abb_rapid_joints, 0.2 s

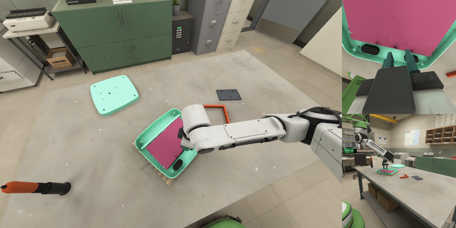R joints 62 63 -119 136 52 -92 28, 659 38 830, 0 0 -100, 79 -61 0, 35. Torso joints 451. Base. Head -20 56. Camera 509 171 1360, 52 -19 -83, -34 -94 0
MoveAbsJ [62.1,63.2,-118.5,135.9,51.7,-91.8,27.7], vmax, fine, tool0;
g_MoveTo 34.8;
Set_torso [450.9];
Set_base [0.0,0.0,0.0];
Set_head [-19.9,56.1];

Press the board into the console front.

MoveAbsJ [62.1,68.0,-120.6,136.5,53.0,-87.2,11.4], vmax, fine, tool0;
g_MoveTo 74.8;
Set_base [0.0,-0.1,0.0];
